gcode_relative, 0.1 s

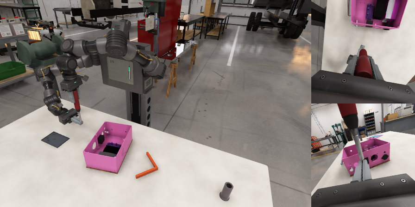R 498 -56 150, 0 99 -16, 100 -1 0, 2. L 501 -48 325, -1 0 -100, 99 13 -1, 35. Base. Camera 1080 709 838, -78 -35 -53, -43 90 4

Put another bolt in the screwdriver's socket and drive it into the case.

T1 G91 G1 X1.3 Y-0.8 Z-0.1 A0.0 B0.0 C0.0 S0.0
T2 G91 G1 X0.0 Y0.0 Z0.0 A0.1 B0.0 C-1.3 S22.1
